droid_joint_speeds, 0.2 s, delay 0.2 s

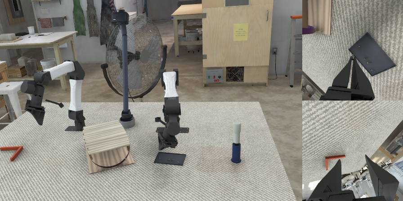R joints -21 -14 106 56 86 36, 351 -375 186, 51 -13 -85, 74 58 35, 69. L joints -9 19 95 63 71 19, 392 283 77, 10 -32 -94, -44 83 -33, 6. Camera 1658 535 852, -91 -20 -37, -18 98 -8

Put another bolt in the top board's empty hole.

[0.00, 0.00, 0.00, 0.00, 0.00, 0.00, 0.08, 0.56, -0.50, 0.18, -0.46, -0.08, -0.84, 0.96]
